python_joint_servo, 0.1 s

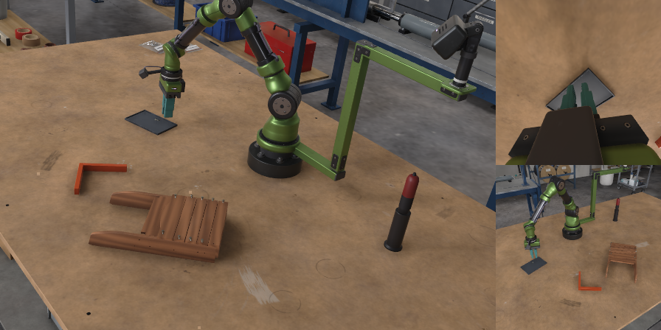R joints 53 30 -19 110 4 47 104, 150 -378 802, 3 -3 -100, 31 95 -2, 14. Camera 1159 1131 1696, -59 -63 -51, -77 62 11
arm.servo_j([0.931, 0.523, -0.328, 1.922, 0.074, 0.813, 1.813])
arm.gripper.move(0.014)

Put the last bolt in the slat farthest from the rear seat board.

arm.servo_j([0.931, 0.519, -0.329, 1.935, 0.079, 0.798, 1.989])
